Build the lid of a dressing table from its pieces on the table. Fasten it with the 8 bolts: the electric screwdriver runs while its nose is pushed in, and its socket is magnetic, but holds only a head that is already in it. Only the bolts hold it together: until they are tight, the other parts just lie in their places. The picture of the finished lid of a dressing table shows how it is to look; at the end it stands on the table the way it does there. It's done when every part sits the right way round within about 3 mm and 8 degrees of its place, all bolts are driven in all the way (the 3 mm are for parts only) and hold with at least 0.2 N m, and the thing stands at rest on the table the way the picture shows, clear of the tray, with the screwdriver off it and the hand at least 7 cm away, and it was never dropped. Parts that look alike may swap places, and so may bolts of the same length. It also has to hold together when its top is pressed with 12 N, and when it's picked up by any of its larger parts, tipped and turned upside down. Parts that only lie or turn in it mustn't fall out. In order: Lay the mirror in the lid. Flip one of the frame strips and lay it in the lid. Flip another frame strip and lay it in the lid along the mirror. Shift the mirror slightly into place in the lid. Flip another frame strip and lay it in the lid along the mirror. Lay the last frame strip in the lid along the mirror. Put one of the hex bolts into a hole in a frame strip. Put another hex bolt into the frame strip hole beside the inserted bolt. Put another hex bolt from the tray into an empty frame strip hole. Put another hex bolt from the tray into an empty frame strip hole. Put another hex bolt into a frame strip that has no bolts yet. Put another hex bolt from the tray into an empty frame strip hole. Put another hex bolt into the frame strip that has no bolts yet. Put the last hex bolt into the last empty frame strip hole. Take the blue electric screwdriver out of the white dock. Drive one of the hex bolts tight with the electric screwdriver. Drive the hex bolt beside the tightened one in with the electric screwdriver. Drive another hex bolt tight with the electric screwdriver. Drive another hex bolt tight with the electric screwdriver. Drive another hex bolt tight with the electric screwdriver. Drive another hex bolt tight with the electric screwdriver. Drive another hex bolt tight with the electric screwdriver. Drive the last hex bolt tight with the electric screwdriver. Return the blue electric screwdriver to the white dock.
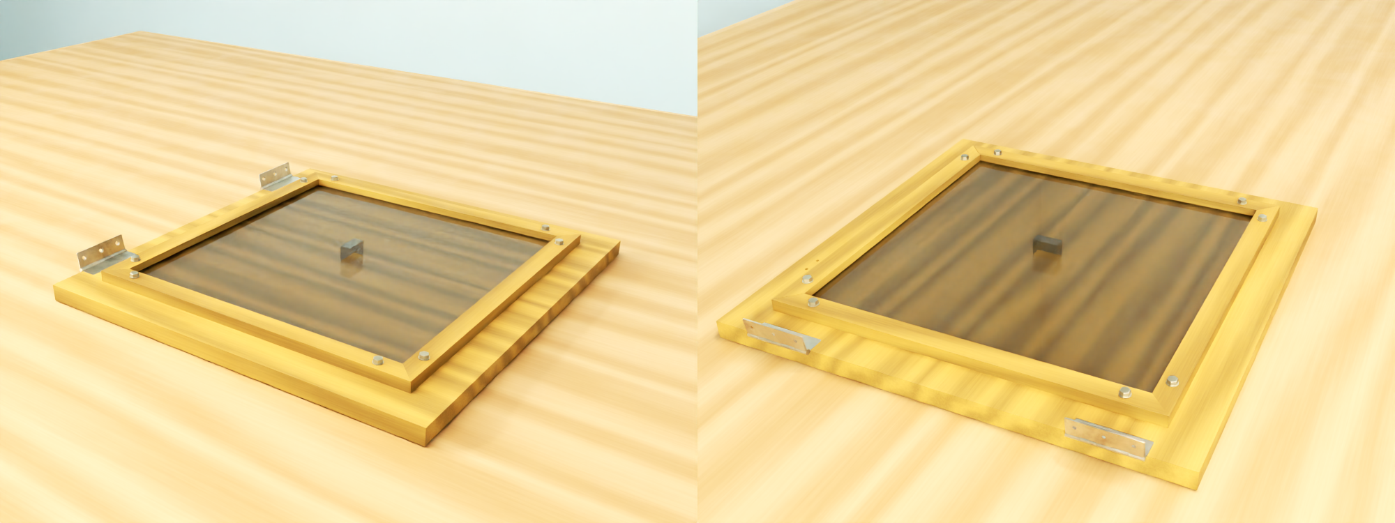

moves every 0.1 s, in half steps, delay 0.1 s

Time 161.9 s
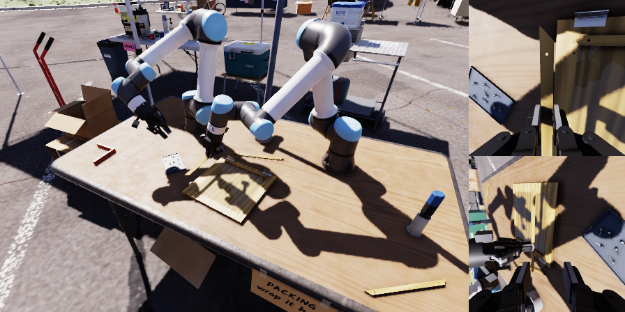C538 R421647486564570467438572532040 L470671474477596515581527448013

R472490514527500551500 L507540493480502472500
R471490515527500551500 L503536497488500484500
R471490515526500550500 L500532500493500493500
R475490514522500542500 L499524499
R480492510517498533500 L499516499
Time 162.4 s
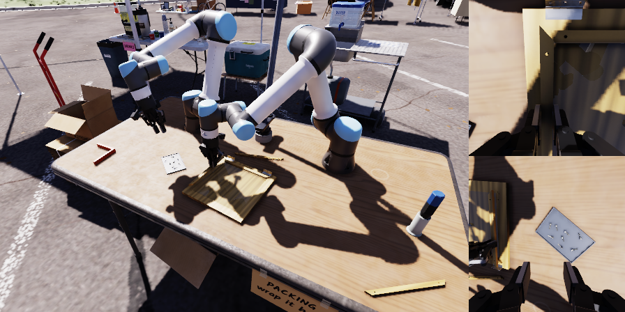C538 R413645490524596488415527545040 L472682473500600500583500444013

R485492508511498525500 L500510500
R488494505509500519500 L500506500
R491496505506500513500 L500502500
R493498504505500509500
hold
